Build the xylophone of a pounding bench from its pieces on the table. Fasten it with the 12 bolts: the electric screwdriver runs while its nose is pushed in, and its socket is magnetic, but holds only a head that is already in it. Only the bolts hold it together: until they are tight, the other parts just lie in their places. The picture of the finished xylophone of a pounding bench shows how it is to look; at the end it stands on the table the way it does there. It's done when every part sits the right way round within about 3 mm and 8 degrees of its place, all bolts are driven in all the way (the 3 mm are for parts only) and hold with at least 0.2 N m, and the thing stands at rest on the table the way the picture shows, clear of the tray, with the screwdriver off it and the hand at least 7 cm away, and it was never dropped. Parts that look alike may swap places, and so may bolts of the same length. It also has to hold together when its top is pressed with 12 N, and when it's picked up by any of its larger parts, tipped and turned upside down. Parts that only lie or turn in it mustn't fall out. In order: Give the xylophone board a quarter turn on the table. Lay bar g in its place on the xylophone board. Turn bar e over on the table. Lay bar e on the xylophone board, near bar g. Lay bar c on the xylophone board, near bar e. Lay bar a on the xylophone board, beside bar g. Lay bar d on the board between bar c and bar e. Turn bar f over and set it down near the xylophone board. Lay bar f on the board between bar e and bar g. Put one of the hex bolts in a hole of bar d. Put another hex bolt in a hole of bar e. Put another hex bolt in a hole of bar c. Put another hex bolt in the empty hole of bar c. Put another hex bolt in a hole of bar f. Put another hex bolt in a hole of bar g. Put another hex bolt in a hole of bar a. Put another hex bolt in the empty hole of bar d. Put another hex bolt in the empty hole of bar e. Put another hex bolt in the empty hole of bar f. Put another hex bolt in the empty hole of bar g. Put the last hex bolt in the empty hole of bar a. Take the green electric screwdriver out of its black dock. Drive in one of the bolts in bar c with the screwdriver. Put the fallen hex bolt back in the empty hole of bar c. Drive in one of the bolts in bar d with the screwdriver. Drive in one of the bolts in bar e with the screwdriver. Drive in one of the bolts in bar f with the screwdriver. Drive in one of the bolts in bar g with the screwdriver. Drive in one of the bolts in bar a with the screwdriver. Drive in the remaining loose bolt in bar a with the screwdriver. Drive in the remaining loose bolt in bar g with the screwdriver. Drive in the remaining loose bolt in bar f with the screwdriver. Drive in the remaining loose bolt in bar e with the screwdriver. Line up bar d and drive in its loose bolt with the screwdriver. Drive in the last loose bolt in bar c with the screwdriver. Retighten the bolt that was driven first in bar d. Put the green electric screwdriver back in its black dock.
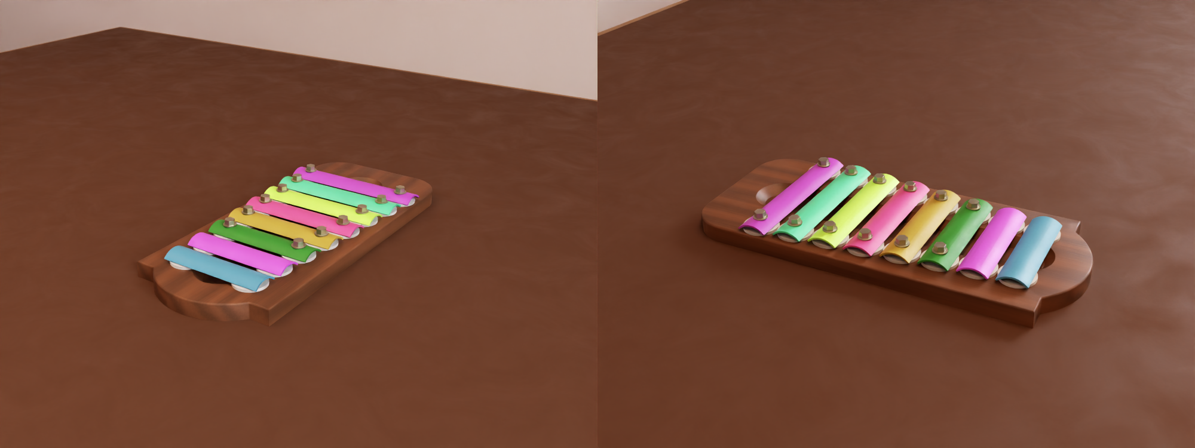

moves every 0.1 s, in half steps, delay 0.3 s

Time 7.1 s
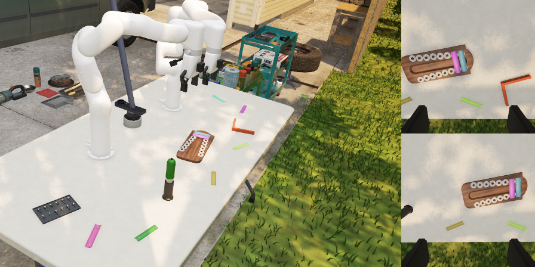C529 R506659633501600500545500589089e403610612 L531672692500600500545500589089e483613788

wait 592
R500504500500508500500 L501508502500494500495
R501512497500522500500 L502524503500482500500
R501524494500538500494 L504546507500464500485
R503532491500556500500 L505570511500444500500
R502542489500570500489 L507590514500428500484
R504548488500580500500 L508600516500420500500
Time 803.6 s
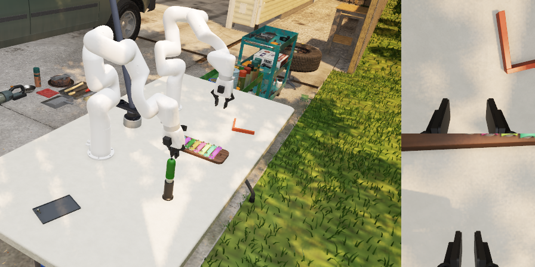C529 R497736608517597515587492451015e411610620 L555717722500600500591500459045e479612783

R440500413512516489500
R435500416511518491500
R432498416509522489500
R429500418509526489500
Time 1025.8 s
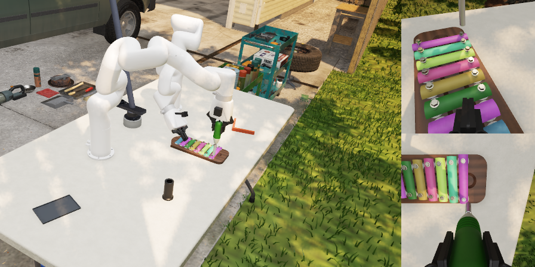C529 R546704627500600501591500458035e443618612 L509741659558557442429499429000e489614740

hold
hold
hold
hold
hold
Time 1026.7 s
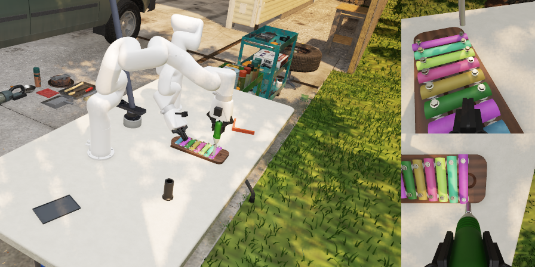C529 R546704627500600501591500458035e443618612 L509741659558557442429499429000e489614740

hold
hold
hold
hold
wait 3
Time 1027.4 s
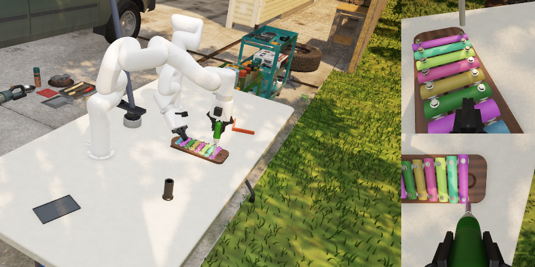C529 R546704627500600501591500458035e443618612 L509741659558557442429499429000e489614740

hold
hold
hold
hold
hold
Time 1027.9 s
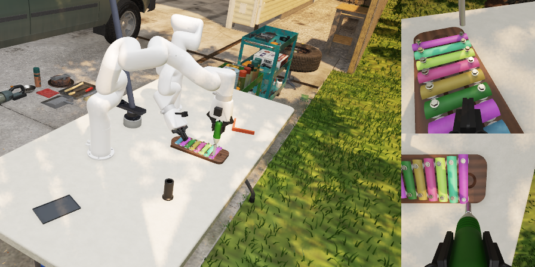C529 R546704627500600501591500458035e443618612 L509741659558557442429499429000e489614740

hold
hold
hold
hold
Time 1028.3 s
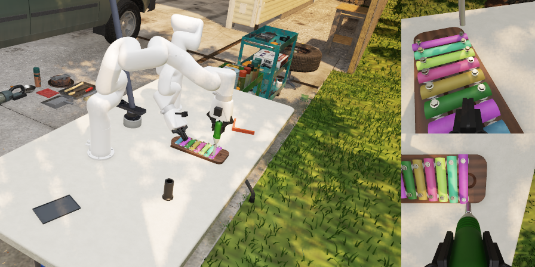C529 R546704627500600501591500458035e443618612 L509741659558557442429499429000e489614740

hold
hold
hold
hold
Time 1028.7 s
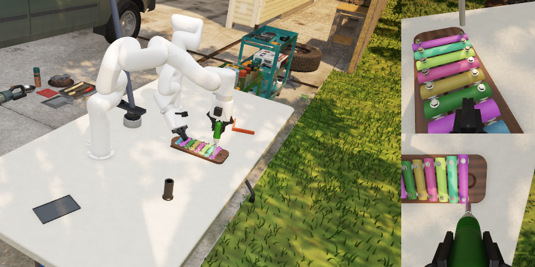C529 R546704627500600501591500458035e443618612 L509741659558557442429499429000e489614740

hold
hold
hold
hold
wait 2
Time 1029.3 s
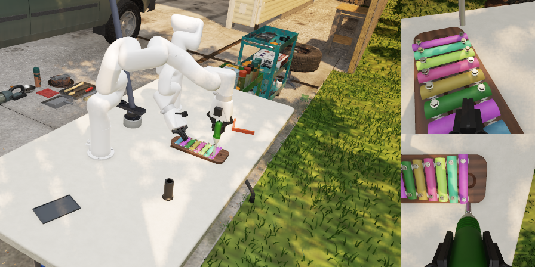C529 R546704627500600501591500458035e443618612 L509741659558557442429499429000e489614740

hold
hold
hold
hold
hold
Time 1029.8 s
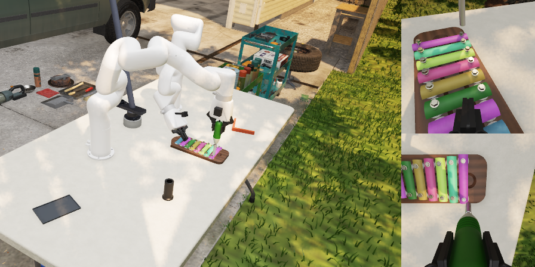C529 R546704627500600501591500458035e443618612 L509741659558557442429499429000e489614740

hold
hold
hold
hold
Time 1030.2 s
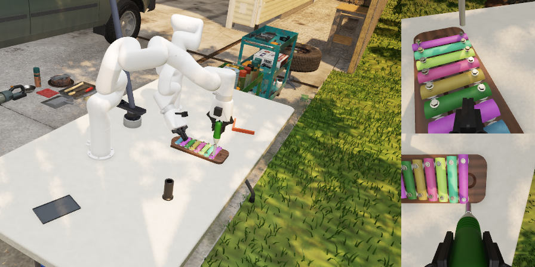C529 R546704627500600501591500458035e443618612 L509741659558557442429499429000e489614740

hold
hold
hold
hold
hold
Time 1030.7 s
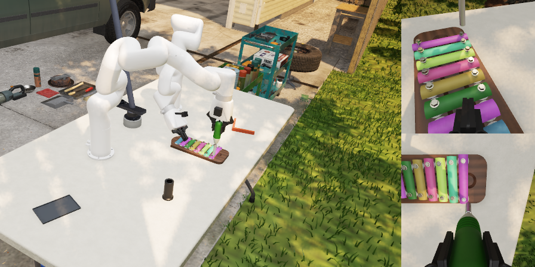C529 R546704627500600501591500458035e443618612 L509741659558557442429499429000e489614740

hold
hold
hold
hold
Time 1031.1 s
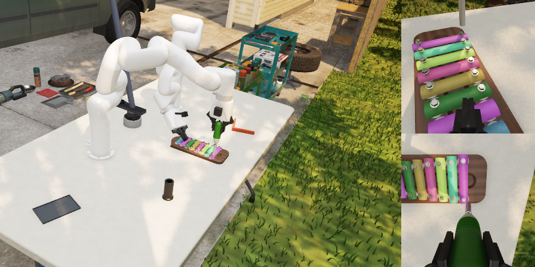C529 R546704627500600501591500458035e443618612 L509741659558557442429499429000e489614740

hold
hold
hold
hold
hold
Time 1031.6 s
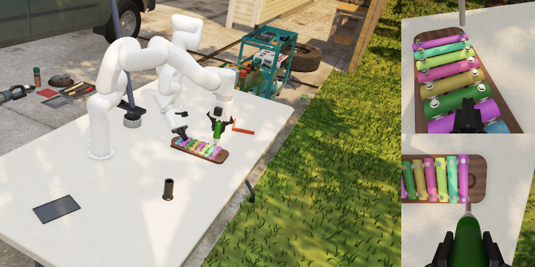C529 R546704627500600501591500458035e443618612 L509741659558557442429499429000e489614740

hold
hold
hold
hold
hold
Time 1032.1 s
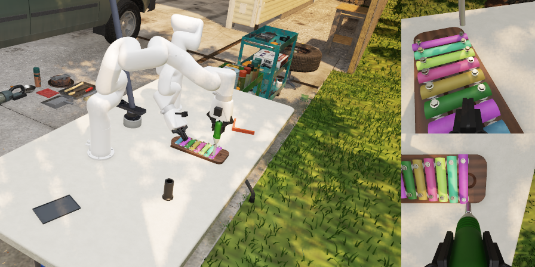C529 R546704627500600501591500458035e443618612 L509741659558557442429499429000e489614740

hold
hold
hold
hold
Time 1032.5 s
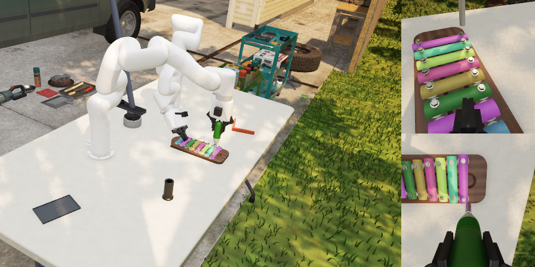C529 R546704627500600501591500458035e443618612 L509741659558557442429499429000e489614740

hold
hold
hold
hold
hold
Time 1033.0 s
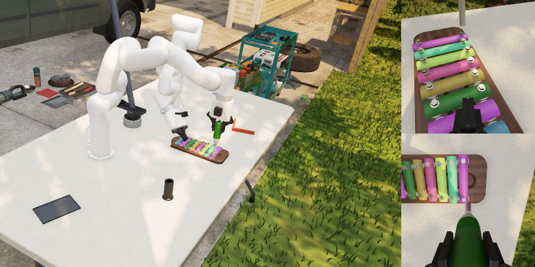C529 R546704627500600501591500458035e443618612 L509741659558557442429499429000e489614740

hold
hold
hold
hold
hold
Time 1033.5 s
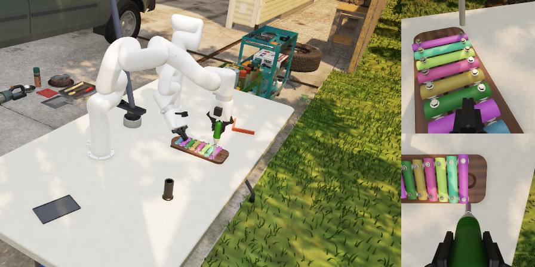C529 R546704627500600501591500458035e443618612 L509741659558557442429499429000e489614740

hold
hold
hold
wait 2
R499498498502500499500
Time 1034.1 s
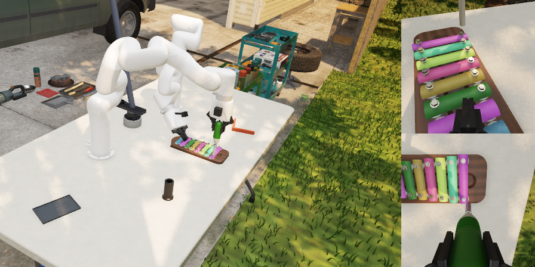C529 R546704627500600501591500458035e443618612 L509741659558557442429499429000e489614740

R492500496508500497500
R486500493513500494500
R481502489516500492500
R479502490516500492500
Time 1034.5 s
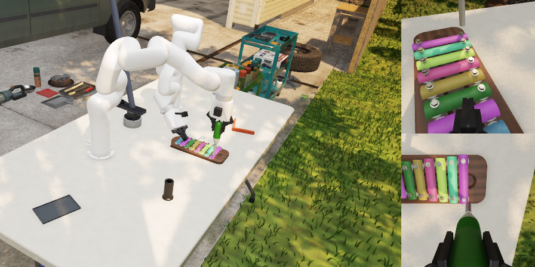C529 R546704627501600502591500458035e443618612 L509741659558557442429499429000e489614740

R484506491513500494500
R492506496508500497500
R497508499
R499506498
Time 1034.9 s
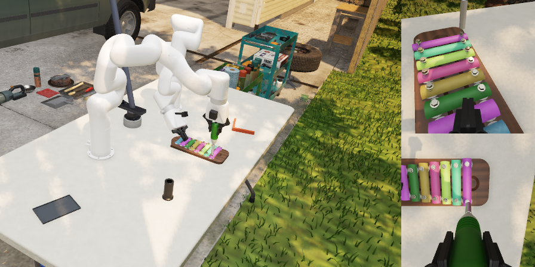C529 R542705625506599513591500458035e437615612 L509741659558557442429499429000e489614740

R500506500
R500504500
R500502500
R500502500
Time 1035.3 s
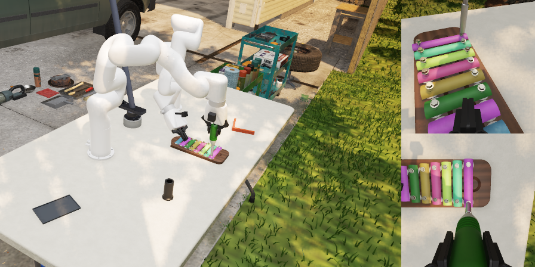C529 R541707625507599515591500458035e436615612 L509741659558557442429499429000e489614740

R501502502
hold
R501502504
R502502506
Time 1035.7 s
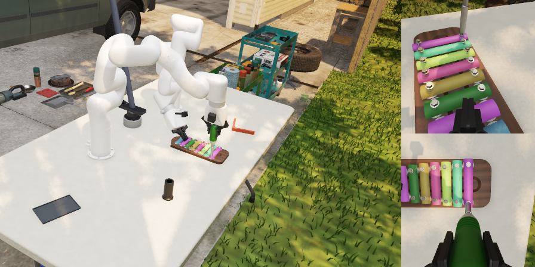C529 R541707625507599515591500458035e436615611 L509741659558557442429499429000e489614740

hold
R503502505498500501500
R504504507497500502500
R505506511494500502500
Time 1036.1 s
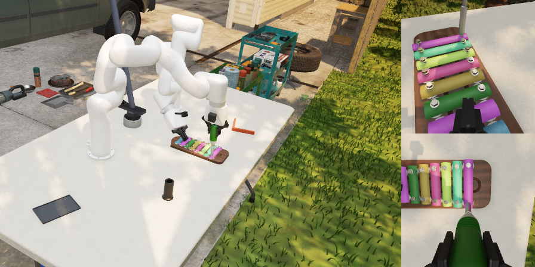C529 R541708625506599515591500458035e436615611 L509741659558557442429499429000e489614740

R506508513492500503500
R507508514491500504500
R506508513491500504500
R505508511492500503500
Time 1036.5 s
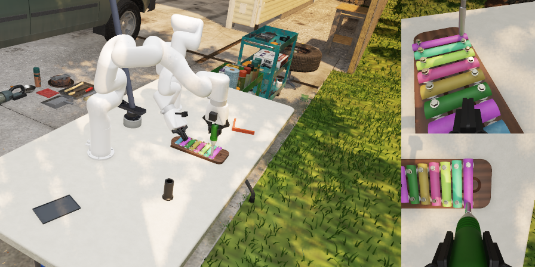C529 R542708627504599510591500458035e438616612 L509741659558557442429499429000e489614740

hold
hold
hold
hold
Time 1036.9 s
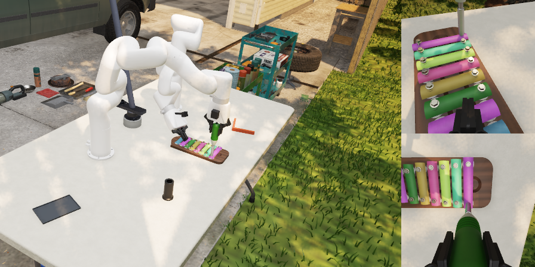C529 R543708629501600503591500458035e442617612 L509741659558557442429499429000e489614740

hold
hold
R499502503500500500500
R501498504498500501500
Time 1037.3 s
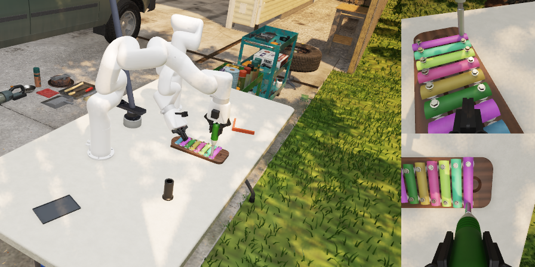C529 R543709629501600503591501458035e442617612 L509741659558557442429499429000e489614740

R501498504
R499498503498500501500
R501500502498500501500
R501502502
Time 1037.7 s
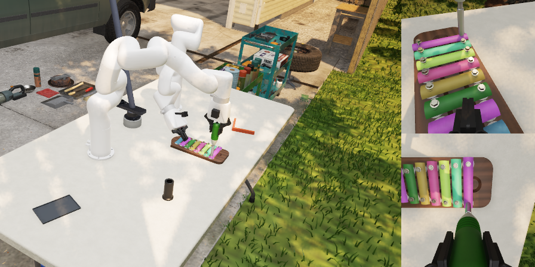C529 R544708630501600502591500458035e442617612 L509741659558557442429499429000e489614740

R500504500
R499508498
hold
hold
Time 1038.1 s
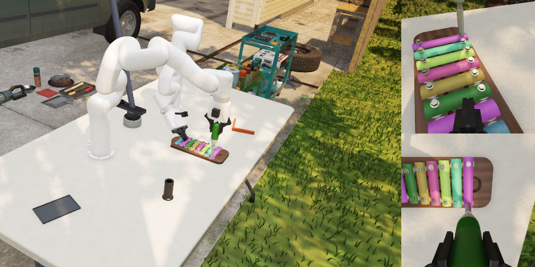C529 R544708630500600501591500458035e443618613 L509741659558557442429499429000e489614740

R499508498
hold
hold
R497508499
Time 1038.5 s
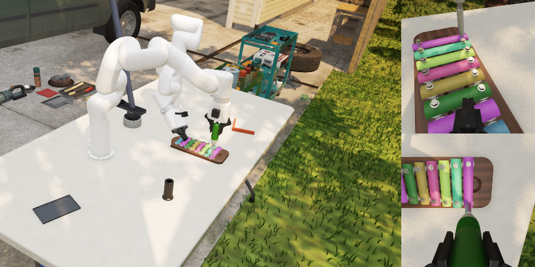C529 R544708630500600501591500458035e443618612 L509741659558557442429499429000e489614740

R497510499
R500510500
R500510500
hold
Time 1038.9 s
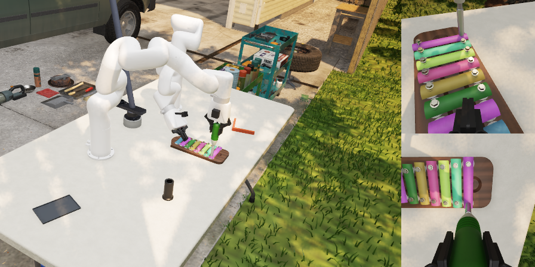C529 R544709630500600501591500458035e443618612 L509741659558557442429499429000e489614740

R497510499
hold
R497510499
R499510498
